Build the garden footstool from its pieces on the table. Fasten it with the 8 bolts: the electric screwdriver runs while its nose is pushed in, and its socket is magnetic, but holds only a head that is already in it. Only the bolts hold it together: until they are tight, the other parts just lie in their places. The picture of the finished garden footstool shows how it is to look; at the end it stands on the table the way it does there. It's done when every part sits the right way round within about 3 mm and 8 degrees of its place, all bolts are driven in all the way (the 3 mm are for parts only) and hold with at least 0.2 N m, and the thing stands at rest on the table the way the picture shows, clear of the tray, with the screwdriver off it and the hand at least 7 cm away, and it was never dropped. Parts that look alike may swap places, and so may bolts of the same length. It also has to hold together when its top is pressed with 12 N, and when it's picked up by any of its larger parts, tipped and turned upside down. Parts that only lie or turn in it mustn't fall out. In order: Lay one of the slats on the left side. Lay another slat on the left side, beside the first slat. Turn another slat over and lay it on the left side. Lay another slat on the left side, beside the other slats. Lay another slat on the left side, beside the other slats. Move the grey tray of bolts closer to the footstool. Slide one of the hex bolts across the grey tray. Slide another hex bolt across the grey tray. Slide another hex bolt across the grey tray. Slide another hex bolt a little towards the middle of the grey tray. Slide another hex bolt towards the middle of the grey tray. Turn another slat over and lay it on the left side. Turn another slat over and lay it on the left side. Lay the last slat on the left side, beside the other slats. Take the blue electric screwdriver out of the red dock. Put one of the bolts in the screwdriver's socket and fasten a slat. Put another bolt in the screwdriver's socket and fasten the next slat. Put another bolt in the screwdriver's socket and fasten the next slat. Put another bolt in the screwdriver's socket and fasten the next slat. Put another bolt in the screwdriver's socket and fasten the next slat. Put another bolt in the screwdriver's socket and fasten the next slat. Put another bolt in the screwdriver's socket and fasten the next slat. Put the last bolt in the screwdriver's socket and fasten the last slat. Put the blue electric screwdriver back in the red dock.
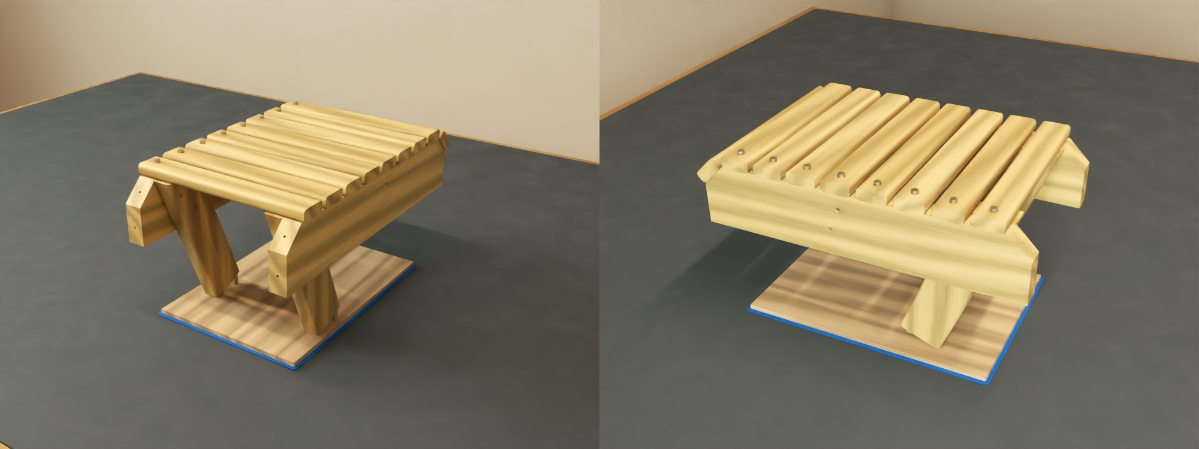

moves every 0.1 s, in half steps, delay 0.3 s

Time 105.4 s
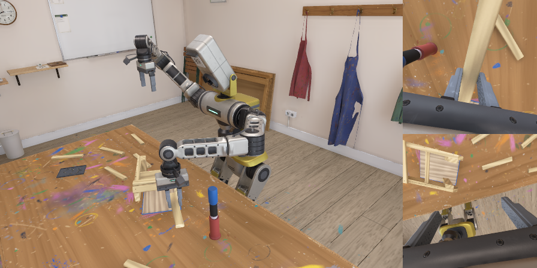C525 R429597593500600500445500583110e439575657 L465667460501600493402499482027e536616474

L472470582493562490500
L472478584493564488500
L472486584493564486500
L472492584493564486500
L472500586493564486500
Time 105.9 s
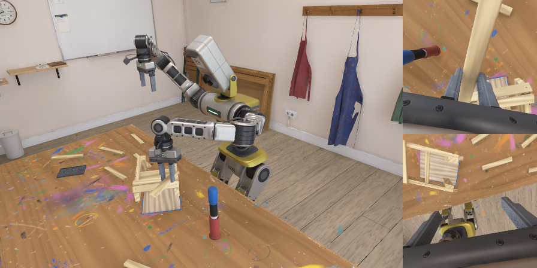C525 R429596593500600500445500583110e439575656 L458655481502599485407508537027e528608478

L474510586493562484500e445486538
L474522584493562482500
L474532580493558482500
L477548568495550484500
L482560553497540488500
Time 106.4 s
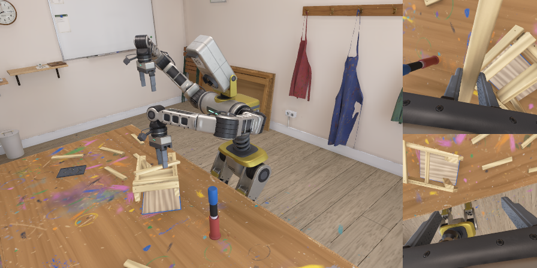C525 R429597593500600500445500583110e439576656 L451654504504597476446522581027e513604486

L488562533499524492500
L495558516500512496500
L496542504
L498524500
L500510500
